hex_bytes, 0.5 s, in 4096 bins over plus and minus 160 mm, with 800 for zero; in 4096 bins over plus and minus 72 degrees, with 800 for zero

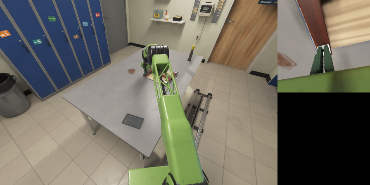R 82 719 1123, 0 100 -1, 78 -1 -62, 6. Base. Head -5 42. Camera 748, 0 67 74, 100 0 0

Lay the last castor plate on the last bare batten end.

8008008007FC7FD800D80800800800800800
